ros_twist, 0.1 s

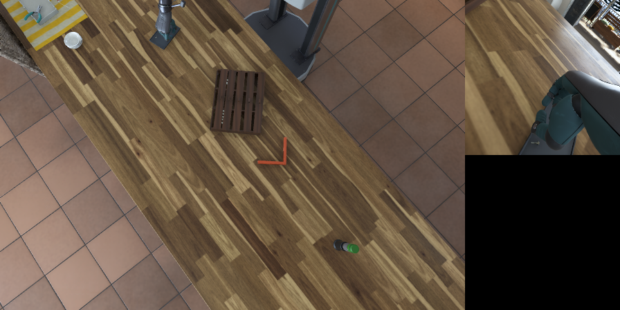R 622 -139 47, -14 8 -99, 89 45 -9, 0, tips 18 36 104, 19 60 104, 6 36 87, -9 31 78, -18 32 70. Base. Camera 926 781 1434, -11 -17 -98, -79 61 -2

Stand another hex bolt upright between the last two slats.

twist: {linear: {x: -0.040, y: -0.139, z: -0.057}, angular: {x: 0.08, y: -0.01, z: 0.44}}
gripper: {position: 0.000}
thumb: {thumb_x: 0.000, thumb_y: 0.000, thumb_z: 0.000}
index: {index_x: 0.000, index_y: 0.000, index_z: 0.000}
middle: {middle_x: 0.000, middle_y: 0.000, middle_z: 0.000}
ring: {ring_x: 0.000, ring_y: 0.000, ring_z: 0.000}
little: {little_x: 0.000, little_y: 0.000, little_z: 0.000}
cmd_vel: {linear: {x: 0.000, y: 0.000}, angular: {z: 0.00}}
